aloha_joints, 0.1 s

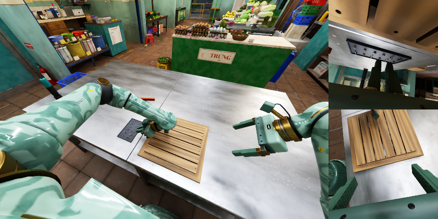R joints 43 27 -18 113 124 -134 12, 460 -137 192, 1 59 -81, 100 -3 -1, 110. L joints 88 27 -118 95 125 -142 49, 426 298 45, -12 78 -62, -99 -16 0, 10. Torso joints 285. Base. Head 23 46. Camera 162 32 562, 64 27 -72, 39 -92 0
[1.534, 0.474, -2.063, 1.652, 2.174, -2.470, 0.864, 0.09, 0.757, 0.474, -0.323, 1.971, 2.172, -2.338, 0.207, 1.00, 0.285, 0.000, 0.000, 0.000, 0.404, 0.796]

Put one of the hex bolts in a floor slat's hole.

[1.526, 0.481, -2.060, 1.652, 2.161, -2.467, 0.858, 0.09, 0.757, 0.474, -0.323, 1.971, 2.172, -2.338, 0.208, 1.00, 0.285, 0.000, 0.000, 0.000, 0.406, 0.795]
